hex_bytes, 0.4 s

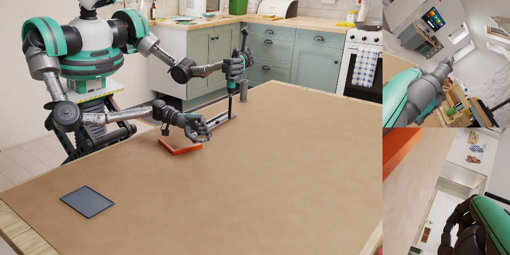R 50 564 1143, 37 33 -87, 93 -8 37, 0, tips 18 41 106, 19 53 108, 7 45 63, -11 43 56, -22 42 51. L 89 290 1177, -88 -3 -47, -47 1 88, 0, tips 65 -96 79, 21 -44 80, 5 -43 80, -11 -36 77, -29 -49 77. Base. Camera 658, 0 41 91, 100 -1 0

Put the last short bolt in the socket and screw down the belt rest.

811A5776B6D86806CCFFF80080080080080080080080080080080080080080080070186CA6177E7F77ECFFF800800800800800800800800800800800800800800800800800800
